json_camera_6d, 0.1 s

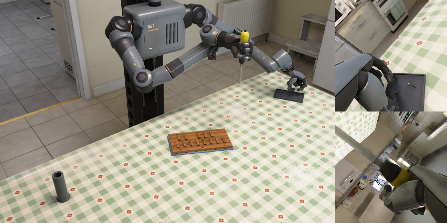R 315 -221 1363, 18 55 -82, 98 -10 15, 0, tips 38 58 105, 24 37 71, 6 36 70, -12 32 64. L 670 -110 1822, 2 84 55, -96 17 -23, 3, tips 17 -33 107, 25 -60 109, 6 -44 75, -13 -40 66. Base. Camera 950, -2 -84 -55
{"right": {"position": [0.315, -0.221, 1.363], "rotation": [-0.003, 0.829, 0.559, 0.984, -0.097, 0.150], "gripper": 0.000, "thumb": [0.038, 0.058, 0.105], "index": [0.024, 0.037, 0.071], "middle": [0.006, 0.036, 0.070], "ring": [-0.012, 0.032, 0.064]}, "left": {"position": [0.670, -0.110, 1.822], "rotation": [0.285, 0.522, -0.804, -0.958, 0.172, -0.229], "gripper": 0.003, "thumb": [0.017, -0.033, 0.107], "index": [0.025, -0.060, 0.109], "middle": [0.006, -0.044, 0.075], "ring": [-0.013, -0.040, 0.066]}, "base": [0.000, 0.000, 0.000]}

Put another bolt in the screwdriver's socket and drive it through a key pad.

{"right": {"position": [0.315, -0.221, 1.363], "rotation": [-0.004, 0.826, 0.564, 0.984, -0.097, 0.148], "gripper": 0.000, "thumb": [0.037, 0.062, 0.103], "index": [0.023, 0.044, 0.057], "middle": [0.008, 0.046, 0.057], "ring": [-0.011, 0.043, 0.054]}, "left": {"position": [0.671, -0.109, 1.822], "rotation": [0.019, 0.550, -0.835, -1.000, 0.019, -0.010], "gripper": 0.003, "thumb": [0.017, -0.032, 0.107], "index": [0.025, -0.060, 0.109], "middle": [0.006, -0.044, 0.074], "ring": [-0.013, -0.040, 0.066]}, "base": [0.000, 0.000, 0.000]}
